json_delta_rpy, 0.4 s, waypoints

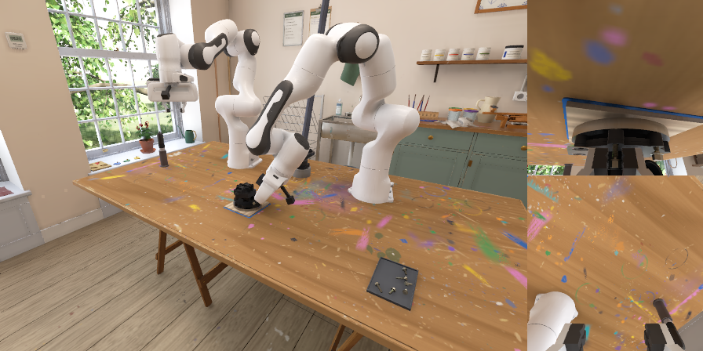R 432 -397 1111, 0 0 -100, 58 -82 0, 47. L 404 31 804, 12 -50 -86, 97 24 0, 11. Camera 1137 532 1252, -77 -52 -37, -56 83 0

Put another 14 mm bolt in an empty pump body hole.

{"right": {"position": {"x": -0.1, "y": 0.0, "z": 0.0}}, "left": {"position": {"x": 0.2, "y": 0.4, "z": -1.5}, "grip": 0.31}}
